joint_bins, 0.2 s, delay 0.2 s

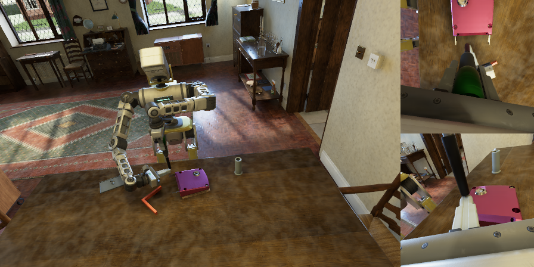R joints 54 17 -58 47 -51 93 -101, 456 -18 140, -48 85 -21, 87 49 0, 0. L joints 101 8 -84 78 -81 102 -24, 450 -9 313, -1 3 -100, 100 -9 -1, 34. Torso joints 415. Base. Camera 1372 162 987, -82 2 -57, 10 99 -11

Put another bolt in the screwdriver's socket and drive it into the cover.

128 128 128 128 128 128 128 0 128 128 128 128 128 128 128 0 128 128 128 128
